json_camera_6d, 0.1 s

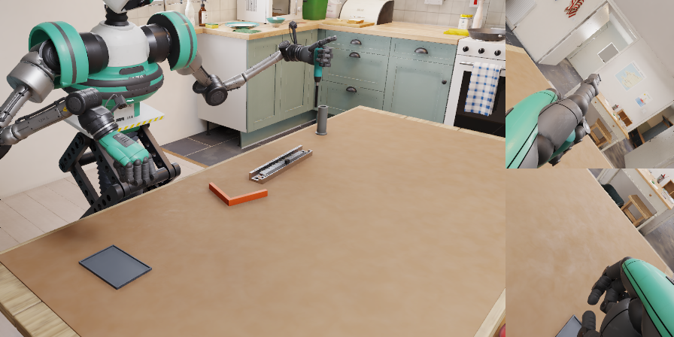R -263 44 1084, -1 92 40, 93 16 -33, 1, tips 17 35 106, 18 59 108, 6 43 74, -10 40 66, -21 39 59. L 250 -404 1687, 6 39 -92, -100 4 -5, 0, tips 65 -95 79, 21 -43 78, 5 -43 79, -11 -36 77, -29 -48 76. Base. Camera 658, 1 -91 -41
{"right": {"position": [-0.263, 0.044, 1.084], "rotation": [0.362, -0.372, 0.855, 0.932, 0.156, -0.327], "gripper": 0.001, "thumb": [0.017, 0.035, 0.106], "index": [0.018, 0.059, 0.108], "middle": [0.006, 0.043, 0.074], "ring": [-0.010, 0.040, 0.066], "little": [-0.021, 0.039, 0.059]}, "left": {"position": [0.250, -0.404, 1.687], "rotation": [-0.017, -0.922, -0.387, -0.998, 0.039, -0.048], "gripper": 0.000, "thumb": [0.065, -0.095, 0.079], "index": [0.021, -0.043, 0.078], "middle": [0.005, -0.043, 0.079], "ring": [-0.011, -0.036, 0.077], "little": [-0.029, -0.048, 0.076]}, "base": [0.000, 0.000, 0.000]}

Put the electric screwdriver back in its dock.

{"right": {"position": [-0.264, 0.044, 1.083], "rotation": [0.362, -0.372, 0.855, 0.932, 0.156, -0.327], "gripper": 0.001, "thumb": [0.017, 0.036, 0.106], "index": [0.018, 0.058, 0.108], "middle": [0.006, 0.044, 0.074], "ring": [-0.010, 0.040, 0.066], "little": [-0.021, 0.039, 0.059]}, "left": {"position": [0.280, -0.426, 1.718], "rotation": [-0.020, -0.920, -0.391, -0.980, 0.095, -0.174], "gripper": 0.000, "thumb": [0.064, -0.096, 0.080], "index": [0.021, -0.042, 0.075], "middle": [0.005, -0.043, 0.077], "ring": [-0.011, -0.037, 0.073], "little": [-0.029, -0.048, 0.075]}, "base": [0.000, 0.000, 0.000]}
